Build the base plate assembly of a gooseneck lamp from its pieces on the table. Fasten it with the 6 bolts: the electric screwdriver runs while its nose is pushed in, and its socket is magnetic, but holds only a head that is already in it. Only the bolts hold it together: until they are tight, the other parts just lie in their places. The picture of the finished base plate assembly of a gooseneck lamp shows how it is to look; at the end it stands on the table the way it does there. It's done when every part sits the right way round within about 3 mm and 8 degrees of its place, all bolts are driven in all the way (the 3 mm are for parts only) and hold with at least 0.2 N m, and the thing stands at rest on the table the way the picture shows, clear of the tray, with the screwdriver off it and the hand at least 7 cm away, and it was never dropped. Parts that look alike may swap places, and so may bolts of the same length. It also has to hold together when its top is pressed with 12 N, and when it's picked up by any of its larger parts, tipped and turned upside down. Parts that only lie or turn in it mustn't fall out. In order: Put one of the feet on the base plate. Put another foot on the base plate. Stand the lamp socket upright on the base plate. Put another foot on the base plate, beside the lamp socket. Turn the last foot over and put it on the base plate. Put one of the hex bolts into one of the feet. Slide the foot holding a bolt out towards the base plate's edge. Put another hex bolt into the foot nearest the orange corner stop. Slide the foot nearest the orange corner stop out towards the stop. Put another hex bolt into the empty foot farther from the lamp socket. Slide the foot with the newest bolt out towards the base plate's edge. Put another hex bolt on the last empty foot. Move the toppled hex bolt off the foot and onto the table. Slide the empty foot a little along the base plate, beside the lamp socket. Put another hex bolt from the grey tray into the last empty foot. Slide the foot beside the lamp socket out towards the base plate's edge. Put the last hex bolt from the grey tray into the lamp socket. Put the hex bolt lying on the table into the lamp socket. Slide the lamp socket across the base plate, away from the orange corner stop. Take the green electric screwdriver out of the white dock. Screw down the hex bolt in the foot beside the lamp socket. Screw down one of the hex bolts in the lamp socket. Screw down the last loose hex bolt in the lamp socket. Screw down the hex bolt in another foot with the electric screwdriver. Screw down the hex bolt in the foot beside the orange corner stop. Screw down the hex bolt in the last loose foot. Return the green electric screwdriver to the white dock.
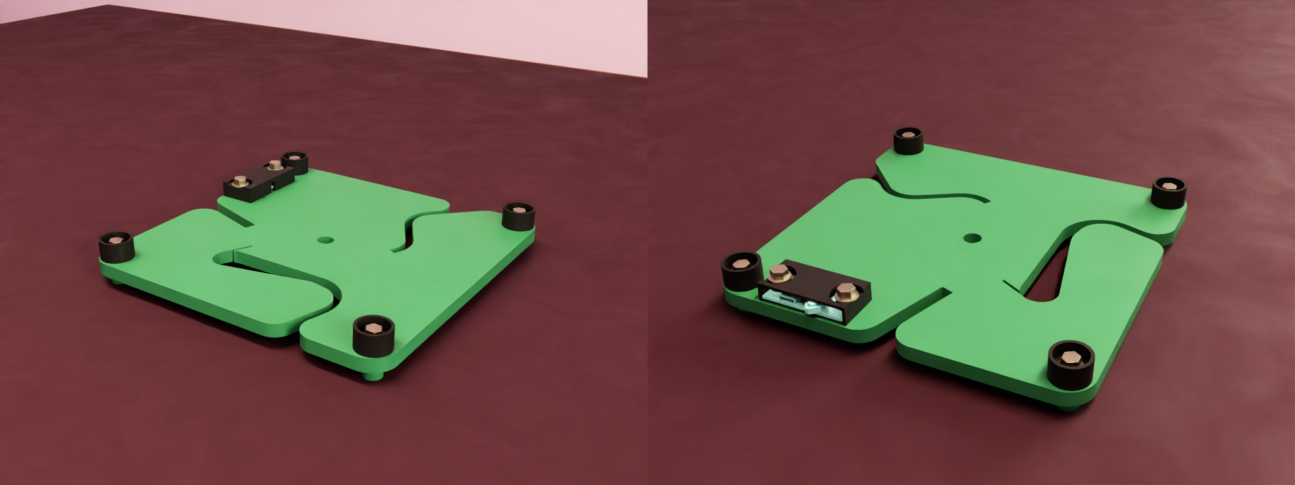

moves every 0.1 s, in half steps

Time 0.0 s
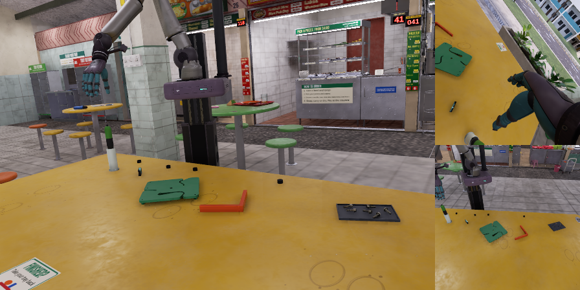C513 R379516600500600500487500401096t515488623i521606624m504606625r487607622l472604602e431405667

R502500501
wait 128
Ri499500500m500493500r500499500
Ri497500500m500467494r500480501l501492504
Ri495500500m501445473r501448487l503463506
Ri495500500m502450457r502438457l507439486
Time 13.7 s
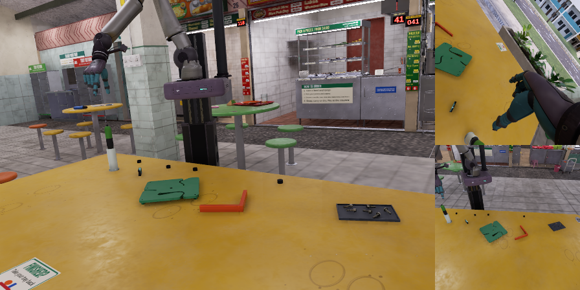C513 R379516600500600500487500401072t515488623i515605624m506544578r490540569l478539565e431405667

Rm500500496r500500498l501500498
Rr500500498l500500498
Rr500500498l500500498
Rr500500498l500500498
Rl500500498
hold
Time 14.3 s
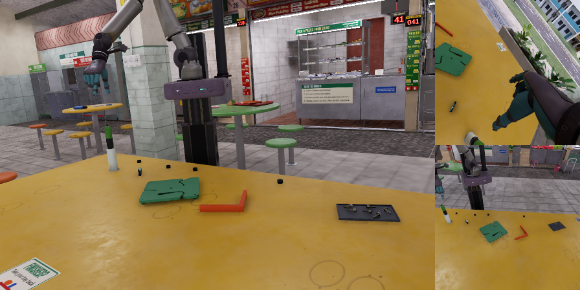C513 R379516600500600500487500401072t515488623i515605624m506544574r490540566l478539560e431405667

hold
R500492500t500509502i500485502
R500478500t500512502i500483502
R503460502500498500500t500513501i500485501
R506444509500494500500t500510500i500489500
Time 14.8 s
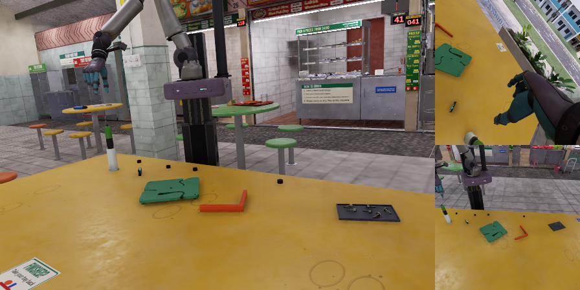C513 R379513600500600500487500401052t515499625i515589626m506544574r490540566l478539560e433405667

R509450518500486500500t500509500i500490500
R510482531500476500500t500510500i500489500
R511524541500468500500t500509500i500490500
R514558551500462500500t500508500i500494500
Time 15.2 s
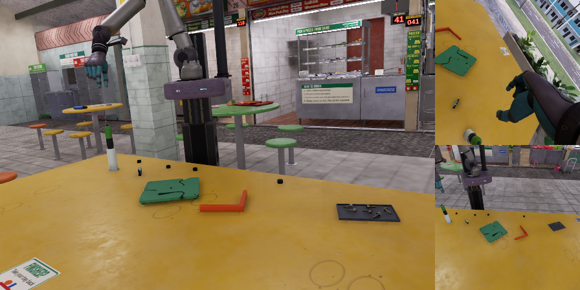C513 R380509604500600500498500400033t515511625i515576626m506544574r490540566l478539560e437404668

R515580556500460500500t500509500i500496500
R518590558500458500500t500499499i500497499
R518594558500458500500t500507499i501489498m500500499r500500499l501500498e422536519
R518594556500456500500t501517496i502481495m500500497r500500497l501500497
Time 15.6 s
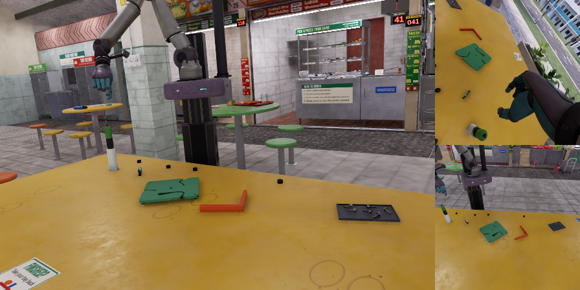C513 R382523613500600500520500402025t515517624i516569625m506544574r490540566l479539559e425408672

R516592554500456500500t502527494i503475492m500500497
R520592557500456500500t500499501i499510502m500500502r500500501l500500501
R520594559500456500500t499489503m500500502
R519592561500456500500m500500502
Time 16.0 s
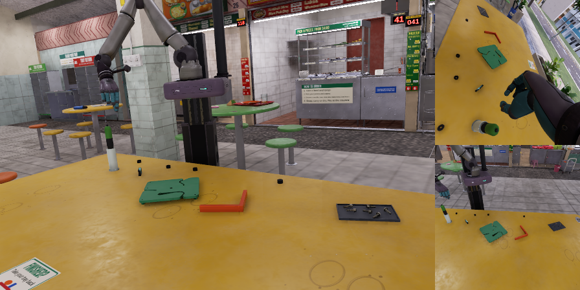C513 R385538622500600499544500410013t516527624i516566625m506544574r490540565l479539559e413416676

R517592560500456500500
R513590559500458500500
R511590558500458500500
R512588554501456498500
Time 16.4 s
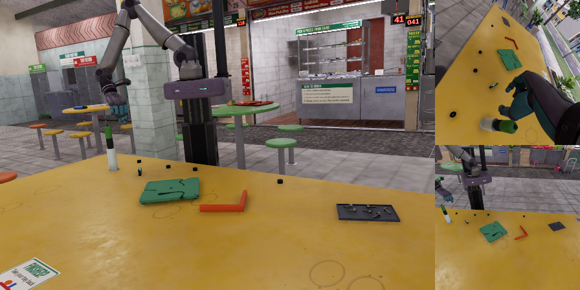C513 R387553632500600499564499423021t515522624i515572625m506544574r490540566l479539559e402426680

R511590551502456501500
R515590549502456501500
R517592553502456501500
R518592556500456500500
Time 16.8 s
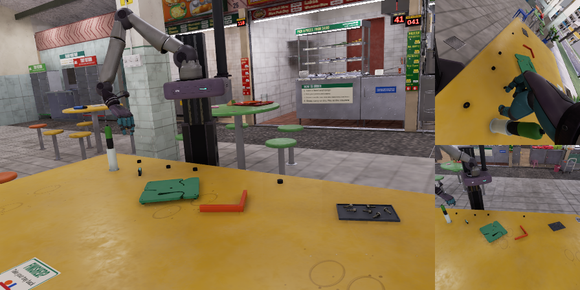C513 R389567640500600499581500441021t515522624i515572625m506544574r490540566l479539559e392437680

R518592558500458500500
R516592562500458500500
R514592558502462501500
R509594544502470501500
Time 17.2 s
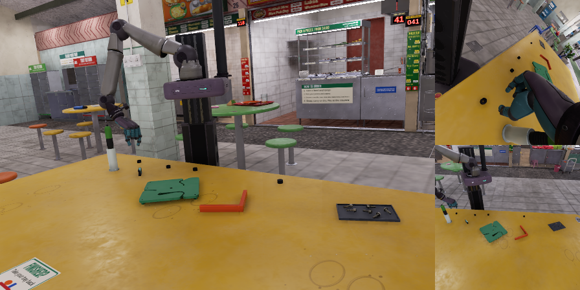C513 R391583650500600499592499461021t515522624i515572625m506544574r490540566l479539559e385449681

R505588528502480501500
R503572514
R502552504500494500500
hold
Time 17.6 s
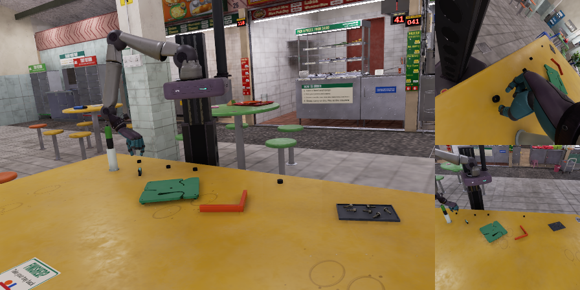C513 R391595653500600499595500469021t515522624i515572625m506544574r490540566l479539559e381460680

R503514499
hold
hold
hold
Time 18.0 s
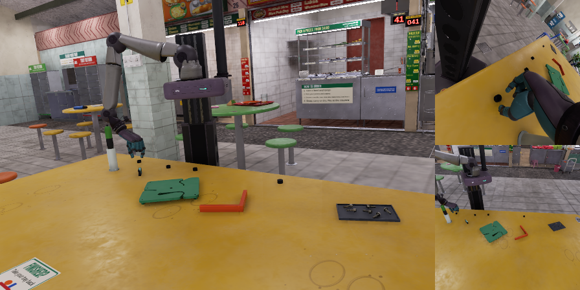C513 R392597653500600499595499470021t515522624i515572625m506544574r490540566l479539559e380462679

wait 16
R503502502
R505504503
R507508507
R507510507
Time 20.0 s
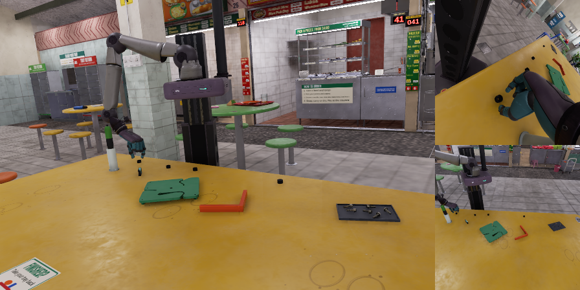C513 R392598654500600499595499470021t515522624i515572625m506544574r490540566l479539559e380463680

R507512507
R505514503
R503514502
R503514502
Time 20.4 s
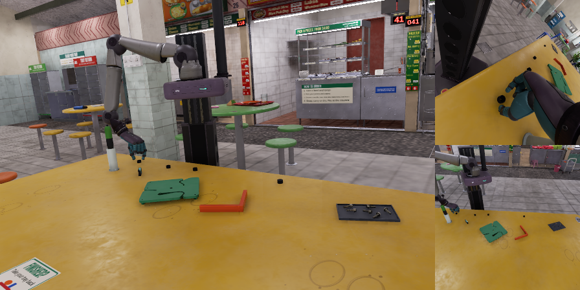C513 R393600655500600499595499470021t515522624i515572625m506544574r490540566l479539559e379464680

R502514501502500501500
R502514501
R501514498
R501514498
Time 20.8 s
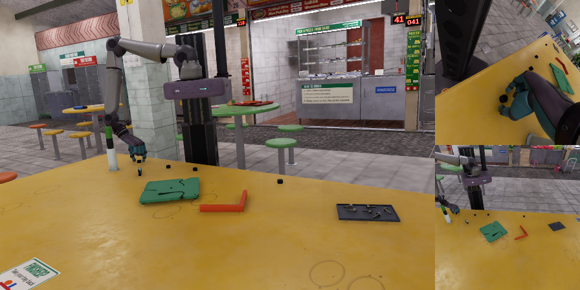C513 R393603655500600500595500470021t515522624i515572625m506544574r490540566l479539559e379466680

R503512499
R502510501
R502500501
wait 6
Ri499500500
Rt500506500i499495500
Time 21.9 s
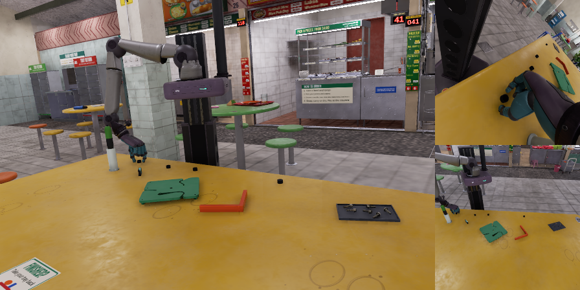C513 R393603655500600500595500470021t515522624i515572625m506544574r490540566l479539559e379467680

Ri500495500
Ri500494500
Rt500505500i501493500
Rt500504500
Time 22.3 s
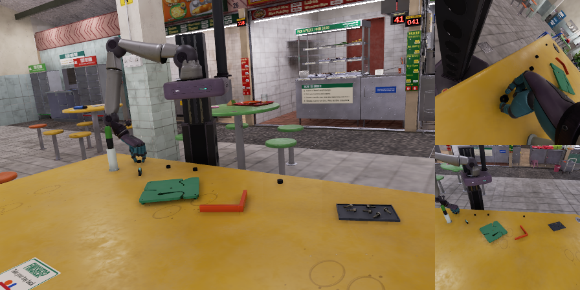C513 R393603655500600500595500470012t515529625i515567626m506543574r490540566l479539559e379467680

R500500500t500504500i501492500
Rt500504500i501492500
Rt500505500i501491499
Rt500502499i501494498
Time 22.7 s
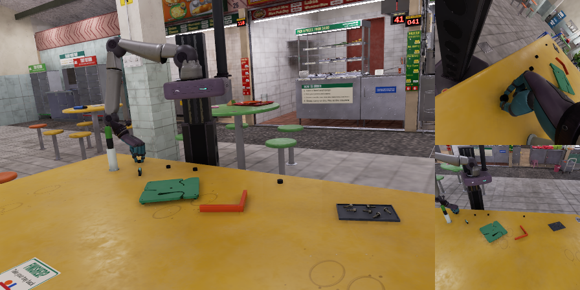C513 R393603655500600500595500470007t515531625i515563627m506544574r490540566l479539559e379467680

R500500500t500506498i501491497m500500498r500501498l500501499
R502498501m500500497r500500497l501500497
R503494499t501507498i501494498m500500497r500500497l501500497
R503488499t501506498m500500497r500500497l501500498
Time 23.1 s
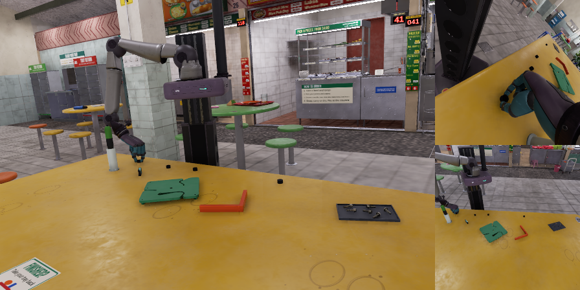C513 R393603655500600500595500470007t515531625i516561626m506544571r490540562l479539556e379467680

R501484498m500500497l500501498
R501480498m500500497r500501498
Rm500500497l500501498
Rr500501498
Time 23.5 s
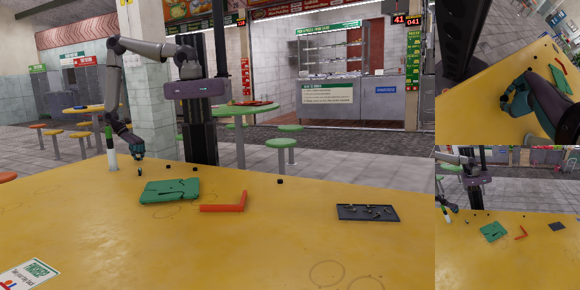C513 R393600655500600500595500470007t515530624i516561626m507544567r490541560l479540554e379465680

hold
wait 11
Rt501507499
hold
hold
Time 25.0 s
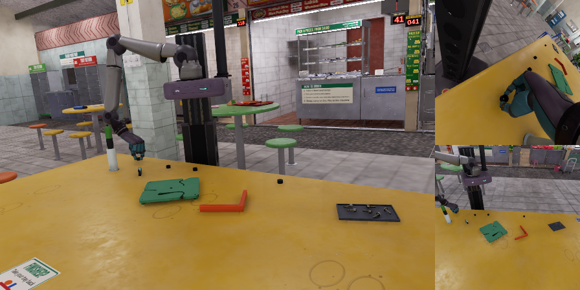C513 R393600655500600500595500470007t515531625i516561626m507544567r490541559l479541554e379464680

hold
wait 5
Rt501507498
R502496501
R502484501
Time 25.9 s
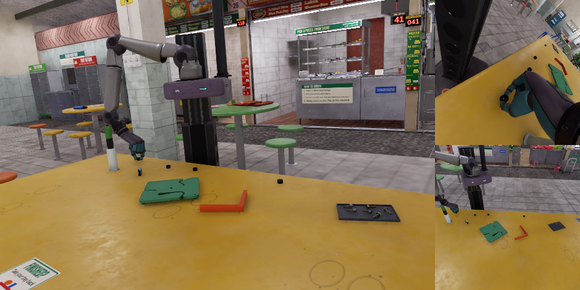C513 R393600655500600500595500470007t515531624i516562626m507544567r490541559l479541554e379464680

R502466501
R504444498
R506424492500502500500
R512412472500506500500
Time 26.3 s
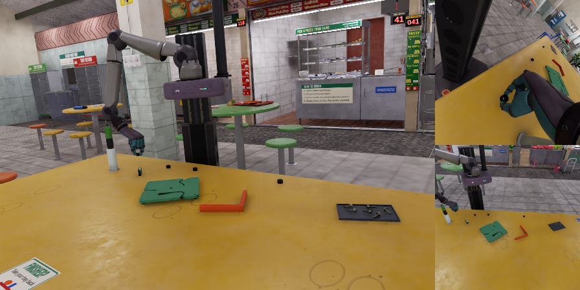C513 R393593655500600500595500470007t516531624i516562626m507544567r490541559l479541554e382457680

R519412447500508500500
R528428415500512500500
R535450391500514500500
R538470376498516499500
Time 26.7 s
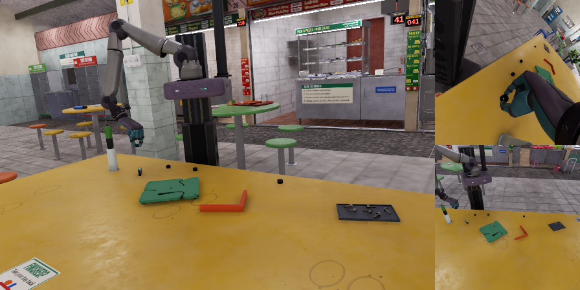C513 R396581643500600500593500464007t516531624i516562626m507544567r490541559l479541554e386447676

R539484372498516499500
R539492372500518500500
R540498370500518500500
R539500372500518500500e492512427
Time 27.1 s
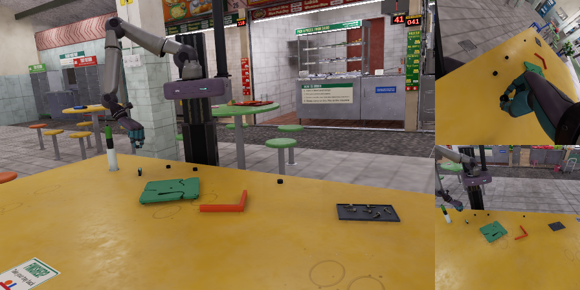C513 R402579623500600501590500456007t516531624i516562626m507544567r490541559l479541554e384447666

R540500373498518499500
R539500372497518501500
R539500372497518501500
R539498372499518502500
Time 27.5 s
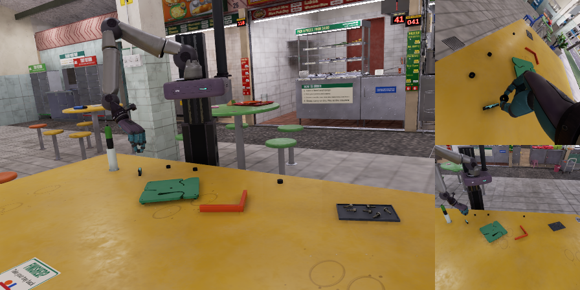C513 R408579602500600500585500447007t516531624i516562626m507544567r490541559l479541554e384449654

R538496373499518502500
R539496372500518500500e515512411
R537496370498518499500
R540498370498516499500
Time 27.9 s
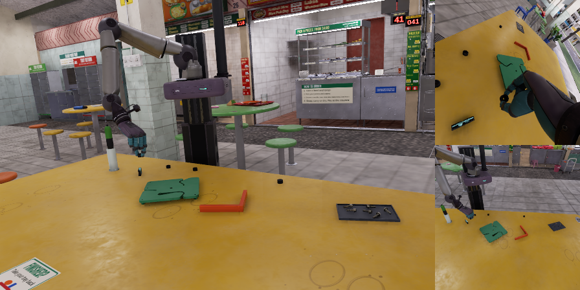C513 R414579581500600501579500439007t516531624i516562626m507544567r490541559l479541554e385452640

R543498369497516501500
R541498371499518502500
R543496372499518502500
R542498374499518502500
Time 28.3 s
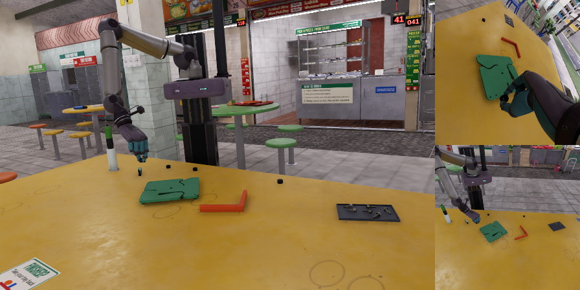C513 R420579560500600501573500431007t516531624i516562626m507544567r490541559l479541554e390454625

R540498373497518501500
R539500372497518501500e556518407
R538506373498518499500
R534526385500516500500
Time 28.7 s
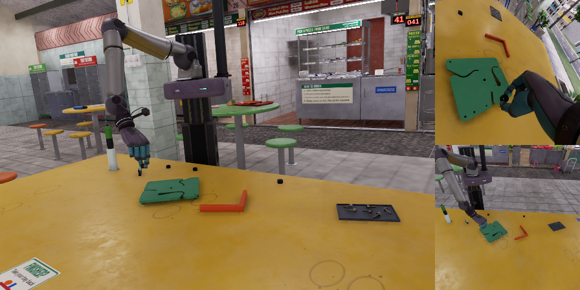C513 R427579539501600500566500425007t516531624i516562626m507544567r490541559l479541554e399457610

R530548402499514502500
R523566434
R517576464497506501500
R510570485
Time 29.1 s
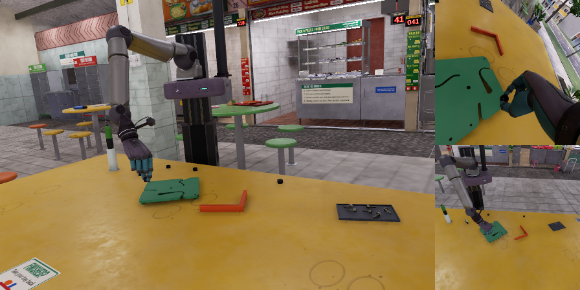C513 R431588526500600501561500421007t516531624i516562626m507544567r490541559l479541554e405467600

R503556495
R499534497
hold
hold
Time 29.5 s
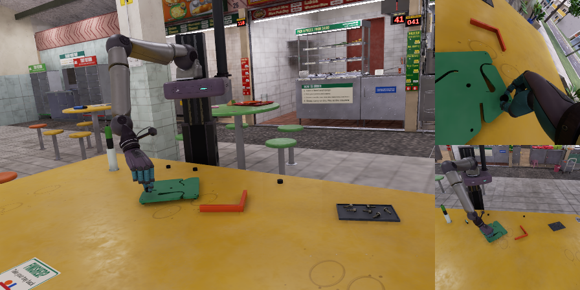C513 R431595525500600500560500420007t516531624i516562626m507544567r490541559l479541554e404474599

hold
R501500503
hold
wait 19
R499506504
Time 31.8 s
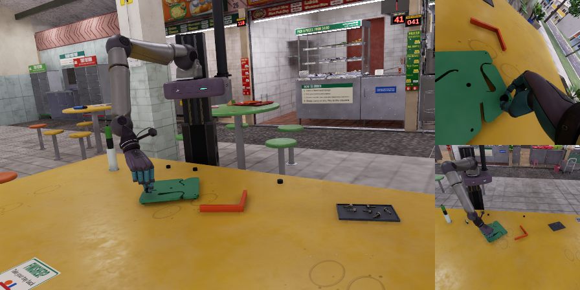C513 R431596525500600500560500420007t516531624i516562626m507544567r490541559l479541554e404474599

R498514506
R497520508
R497518505
hold
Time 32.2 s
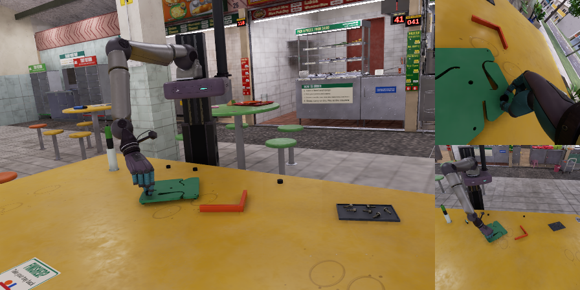C513 R431599526501600500560500420007t516531624i516562626m507544567r490541559l479541554e403477599

hold
hold
R502500501t500505499i500495499
Rt500502500i500498500
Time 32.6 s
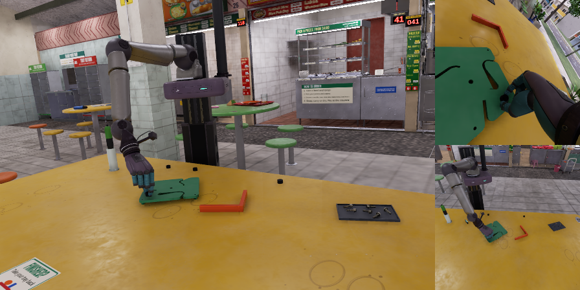C513 R430599526500600500560500420007t516531624i515562626m507544567r490541559l479541554e403478599

Rt500499500i500501500
Rt500498500i500503500
Rt500496500i500505500
Rt500490500i500511500m500500502r500500502l500500502
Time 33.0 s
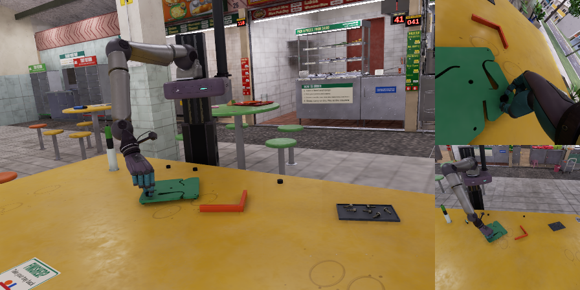C513 R431599526500600500560500420012t515527625i516565626m507544567r490541559l479541554e403478599

Rt500493499i500511499m500501504r500499505
Rt500496500i499510499
Ri500503500m500499505r500499504l500500502
Ri500498500m500499504
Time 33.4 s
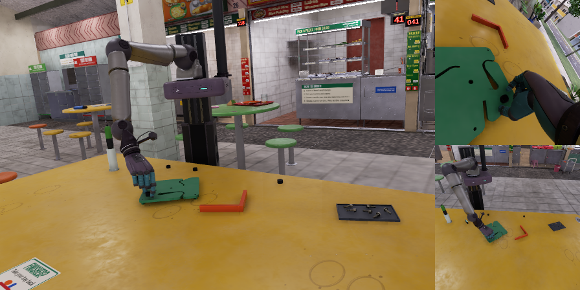C513 R431599526500600500560500420023t515522625i515576625m507544571r490540564l478541556e403478599

Rr500500502l500500502
Rl501499503
hold
Rl500499501
Rt500500499
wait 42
R501490503
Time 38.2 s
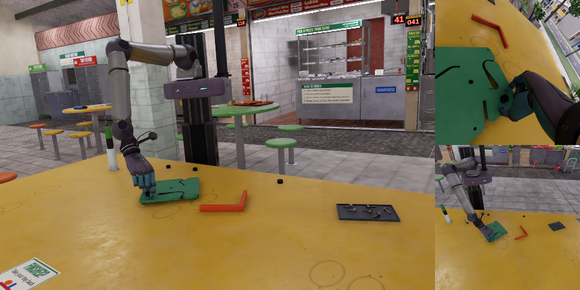C513 R431599526500600500560500420022t515522624i515573625m507544574r490540566l478539559e403478599

R501474503
R498456506502506501500t500487501i500513501
R498444511503514502500
R495448518505524503500i500510500
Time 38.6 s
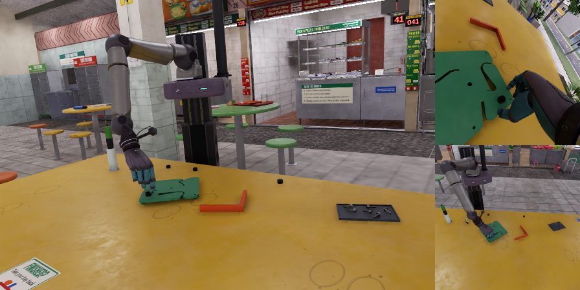C513 R430594526500600500558500419036t515512625i515583626m507544574r490540566l478539559e403472600

R493464524507534504500
R490482532508540506500
R490492537511546505500
R490496539511548505500
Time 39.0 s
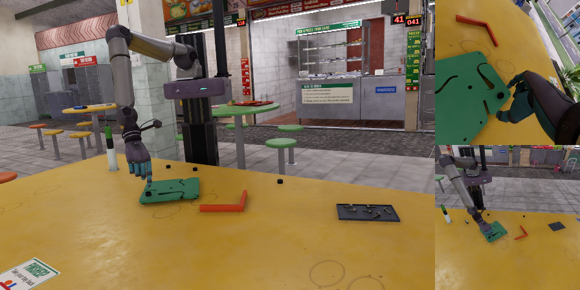C513 R429590531498600505540505409041t515509625i515586626m507544574r490540566l478539559e404464601

R490496539511550505500
R490498539511550505500
R490500537512548503500
R491500535512548503500
